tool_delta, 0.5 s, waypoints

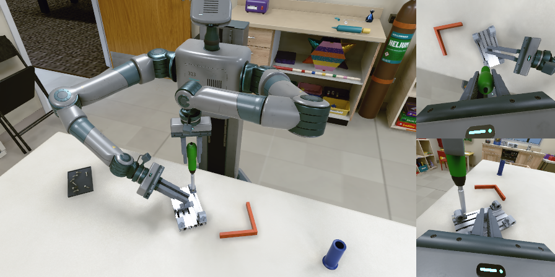R -80 828 679, 87 45 -21, -24 1 -97, 10. L -53 688 741, 0 100 0, -100 0 -9, 36. Base. Camera 889, 0 63 78, 100 -1 0

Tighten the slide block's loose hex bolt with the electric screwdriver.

R497499502500499500501 L500499512500500500490 B500500500
